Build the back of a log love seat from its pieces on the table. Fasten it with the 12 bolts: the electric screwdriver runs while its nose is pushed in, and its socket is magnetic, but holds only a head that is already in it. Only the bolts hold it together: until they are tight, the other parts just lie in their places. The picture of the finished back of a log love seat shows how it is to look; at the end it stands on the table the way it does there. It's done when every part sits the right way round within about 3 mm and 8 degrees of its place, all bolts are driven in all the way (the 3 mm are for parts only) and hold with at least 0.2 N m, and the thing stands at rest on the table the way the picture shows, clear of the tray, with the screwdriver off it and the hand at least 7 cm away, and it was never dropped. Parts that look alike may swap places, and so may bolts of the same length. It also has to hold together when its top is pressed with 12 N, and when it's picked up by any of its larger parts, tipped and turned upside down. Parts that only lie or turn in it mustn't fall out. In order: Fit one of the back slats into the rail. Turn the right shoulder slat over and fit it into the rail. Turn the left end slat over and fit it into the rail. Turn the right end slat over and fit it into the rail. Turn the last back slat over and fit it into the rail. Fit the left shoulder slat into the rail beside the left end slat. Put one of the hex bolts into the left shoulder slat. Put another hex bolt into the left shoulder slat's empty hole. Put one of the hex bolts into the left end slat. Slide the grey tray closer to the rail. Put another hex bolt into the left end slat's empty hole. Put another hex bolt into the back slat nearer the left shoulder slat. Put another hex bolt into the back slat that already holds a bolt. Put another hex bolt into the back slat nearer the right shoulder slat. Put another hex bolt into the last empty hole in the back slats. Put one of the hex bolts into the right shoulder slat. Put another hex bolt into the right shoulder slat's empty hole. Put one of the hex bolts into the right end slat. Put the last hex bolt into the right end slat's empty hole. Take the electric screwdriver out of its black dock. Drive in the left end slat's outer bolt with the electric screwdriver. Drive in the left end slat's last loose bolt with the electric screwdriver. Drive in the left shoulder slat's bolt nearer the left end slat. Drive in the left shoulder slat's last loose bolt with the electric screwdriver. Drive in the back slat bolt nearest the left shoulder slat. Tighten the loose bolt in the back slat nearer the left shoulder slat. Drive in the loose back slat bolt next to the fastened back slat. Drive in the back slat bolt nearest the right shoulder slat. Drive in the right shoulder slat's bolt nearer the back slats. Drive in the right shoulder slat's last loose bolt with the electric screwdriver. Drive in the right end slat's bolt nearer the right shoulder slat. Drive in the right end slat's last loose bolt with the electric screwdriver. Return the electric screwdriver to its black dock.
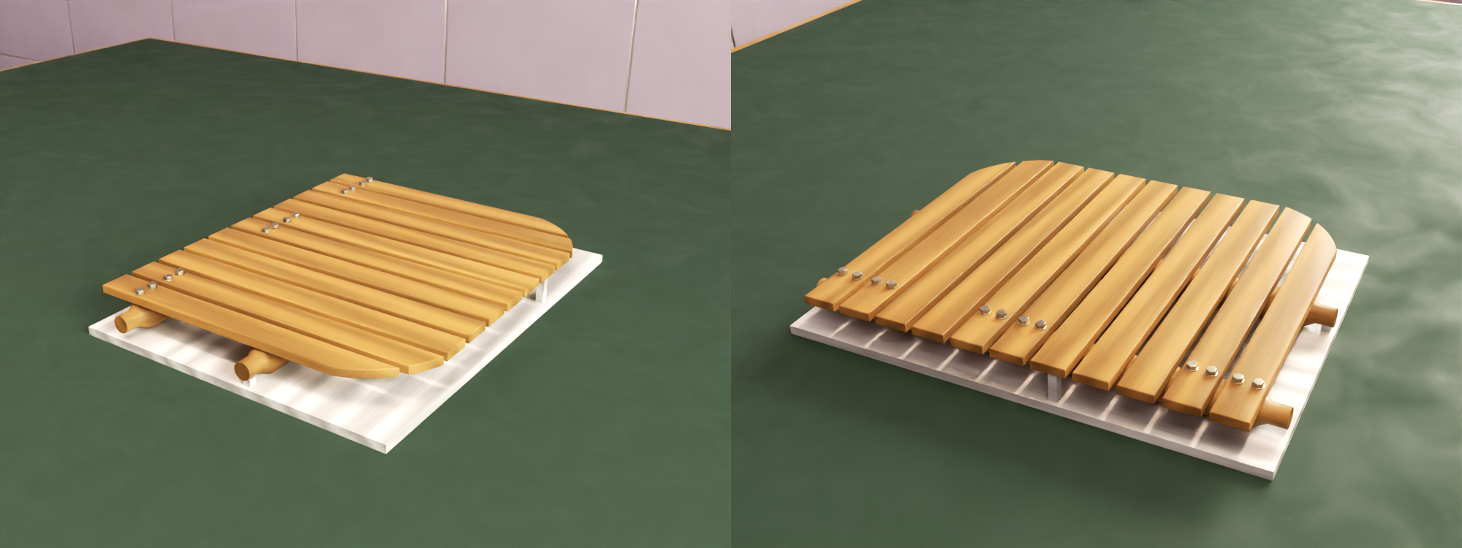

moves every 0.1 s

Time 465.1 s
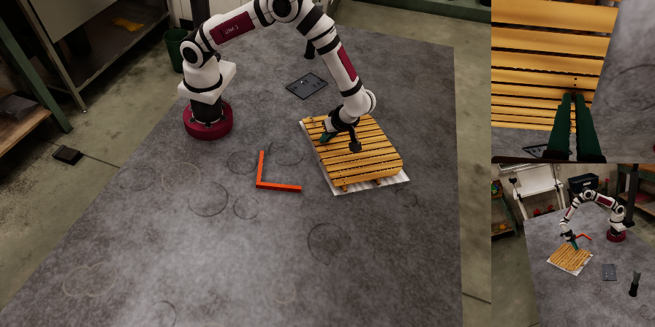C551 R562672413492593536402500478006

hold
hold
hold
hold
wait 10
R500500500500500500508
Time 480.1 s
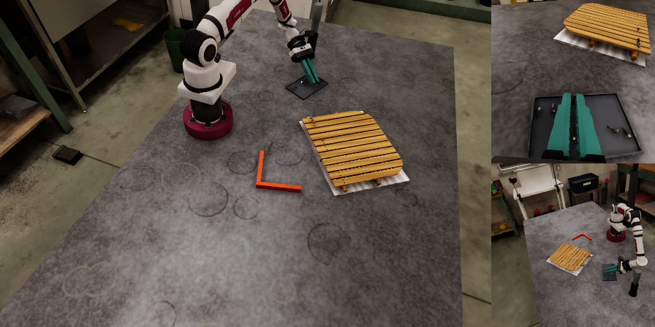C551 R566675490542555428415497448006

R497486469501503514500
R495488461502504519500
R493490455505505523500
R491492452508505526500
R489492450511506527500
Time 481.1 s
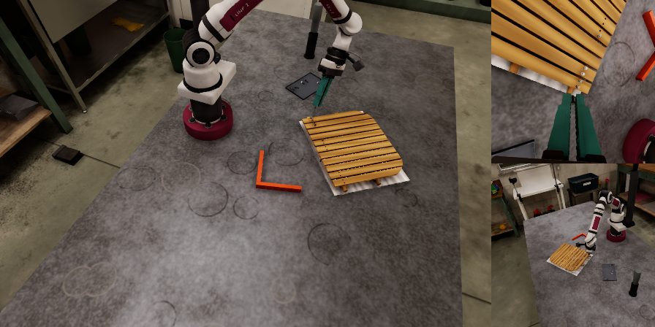C551 R559664443471590468424458450006

R502494457528518503500
R504496457526519497500
R505499458523518493500
R506502459520518490500
R505506464515516489500
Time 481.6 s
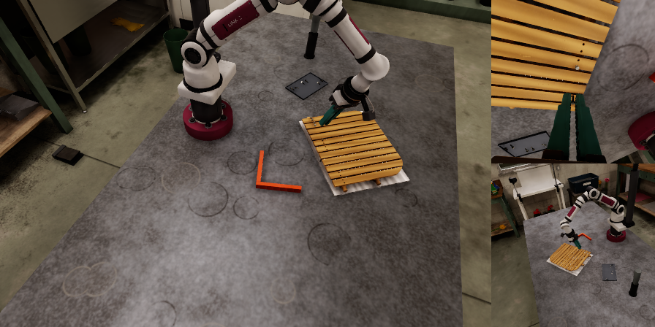C551 R561663420476594524407486465006

R504509472510512490500
R503511481505508493500
R502512489502505496500
R501510495
R500508498
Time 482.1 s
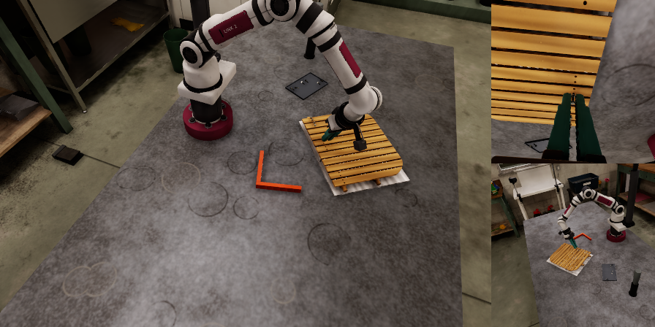C551 R562668411491592537403500478006

hold
R500501500
hold
hold
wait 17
R500501500
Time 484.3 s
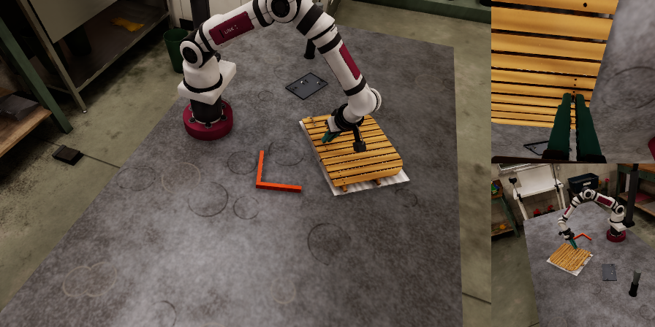C551 R562669411491593536403500477006

R500502500
R499503500
R499503500
R500503500
R500503500
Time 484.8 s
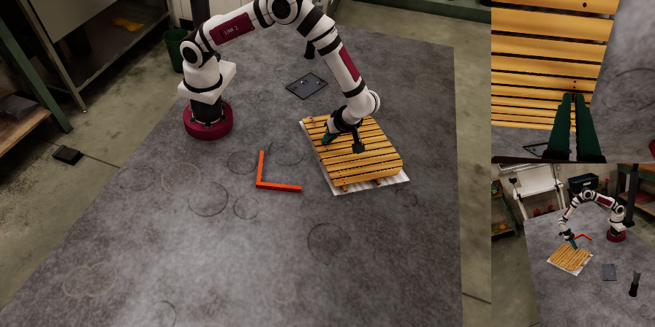C551 R562671411491593537403500477006

R500502500
R500502500
R500502500
hold
R500501500
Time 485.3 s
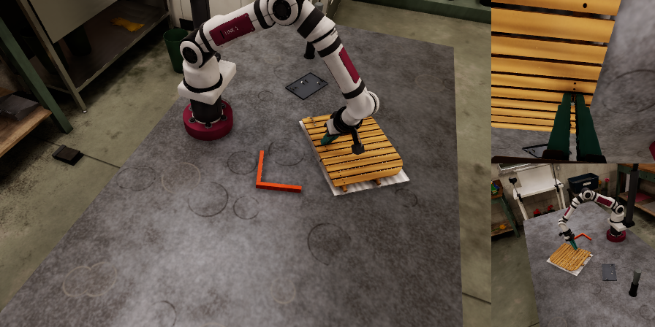C551 R562672411491593536403500477006

hold
hold
hold
hold
hold
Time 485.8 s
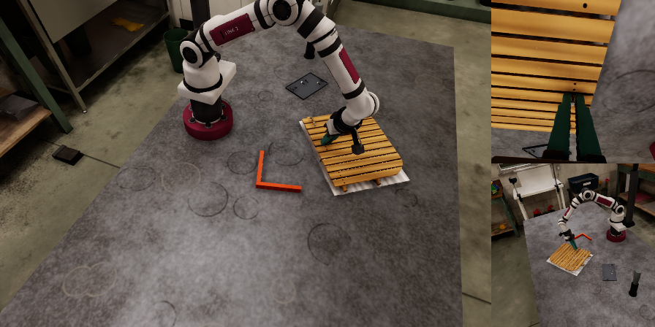C551 R562672411491593536403500477006

hold
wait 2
R499501500
hold
R500501500
R500501500
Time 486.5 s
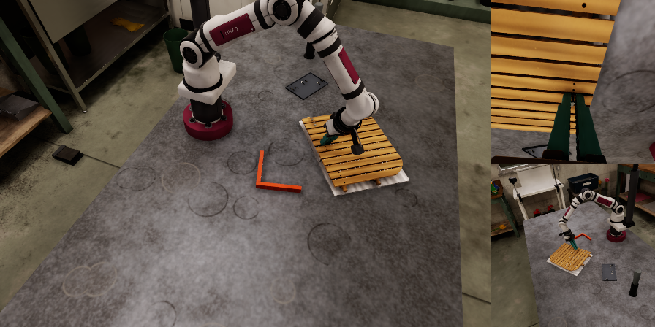C551 R562672411491593536403500477006

hold
hold
hold
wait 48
R500500500500500500508
hold
